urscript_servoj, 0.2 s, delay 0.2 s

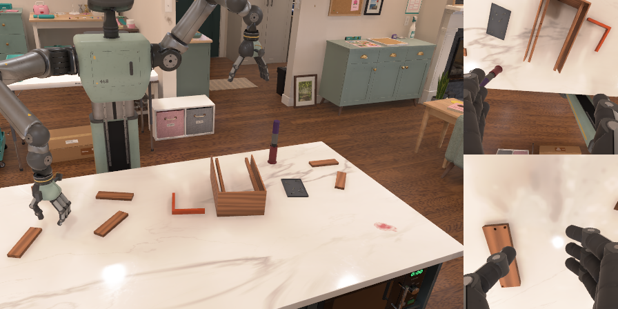R joints 99 43 -127 89 -58 7 73, 559 -318 843, 2 2 -100, 46 89 2, 61, tips 0 -40 145, 23 39 147, 0 39 147, -23 39 147. L joints -8 147 7 92 -78 56 -163, 448 469 1268, 0 0 -100, 0 -100 0, 126, tips 0 76 145, 23 -74 147, 0 -74 147, -23 -74 147. Torso joints 753. Base. Camera 1862 -221 1729, -81 37 -46, 39 92 5
servoj([1.7304, 0.7547, -2.2140, 1.5551, -1.0126, 0.1219, 1.2808]) # right
rq_move(131) # right
set_thumb([0.000, -0.040, 0.145]) # right
set_index([0.023, 0.039, 0.147]) # right
set_middle([0.000, 0.039, 0.147]) # right
set_ring([-0.023, 0.039, 0.147]) # right
servoj([-0.1454, 2.5620, 0.1167, 1.6116, -1.3648, 0.9692, -2.8500]) # left
rq_move(0) # left
set_thumb([0.000, 0.076, 0.145]) # left
set_index([0.023, -0.074, 0.147]) # left
set_middle([0.000, -0.074, 0.147]) # left
set_ring([-0.023, -0.074, 0.147]) # left
set_torso([0.753])
set_base([0.000, 0.000, 0.0000])

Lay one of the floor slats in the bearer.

servoj([1.7290, 0.7466, -2.2130, 1.5506, -1.0153, 0.1233, 1.2845]) # right
servoj([-0.1536, 2.5606, 0.1116, 1.6017, -1.3615, 0.9700, -2.8576]) # left
set_base([-0.025, -0.069, 0.0002])
